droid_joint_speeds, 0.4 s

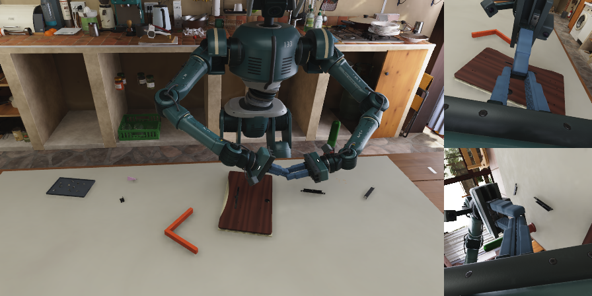R joints 64 38 -91 85 -35 37 1, 479 -5 902, 1 92 -40, 0 -40 -92, 0. L joints 53 37 -79 80 -32 44 -98, 479 11 896, 1 -97 -26, -100 0 -1, 23. Torso joints 421. Base. Camera 1274 -316 1543, -83 10 -55, 10 99 2

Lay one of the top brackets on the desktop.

[0.00, 0.00, 0.00, 0.00, 0.00, 0.00, 0.00, 1.00, 0.00, 0.00, 0.00, 0.00, -0.01, -0.01, 0.00, 0.66, 0.000, 0.000, 0.000, 0.000]
